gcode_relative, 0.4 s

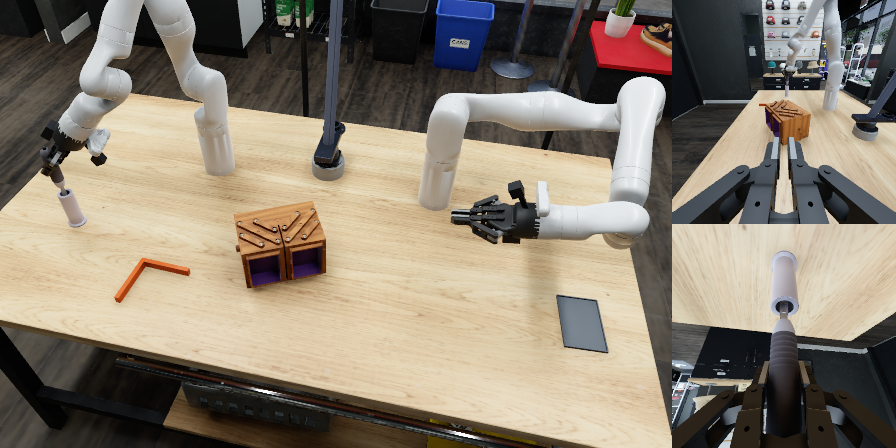R 374 -625 200, 14 -65 -75, 98 21 1, 29. L 400 387 266, 0 -99 -14, -100 0 0, 8. Camera 1250 296 1046, -69 -15 -70, -22 98 1

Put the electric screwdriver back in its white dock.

T1 G91 G1 X0.5 Y2.1 Z-24.6 A0.0 B0.0 C0.0 S0.0
T2 G91 G1 X0.0 Y0.0 Z0.0 A0.0 B0.0 C0.0 S9.0
